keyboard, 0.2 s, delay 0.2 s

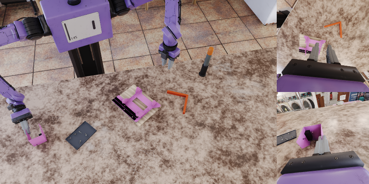R -596 1116 518, 45 27 -85, -88 -1 -47, 0. L 149 884 793, 1 100 -1, 75 -1 -66, 28. Base. Camera 1932, 0 82 57, 100 0 0

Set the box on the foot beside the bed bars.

R> a1 r15 x1
